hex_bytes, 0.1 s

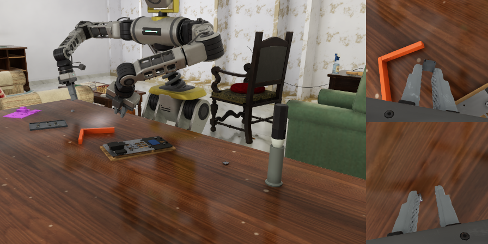R -519 357 1625, 23 97 -6, 6 -7 -100, 25. L -230 326 1239, -24 77 59, 87 44 -21, 16. Base. Camera 1194, 0 28 96, 100 -2 0

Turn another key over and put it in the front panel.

7B977F81D83573A7B8C587B88957E86FC775937E73800800800
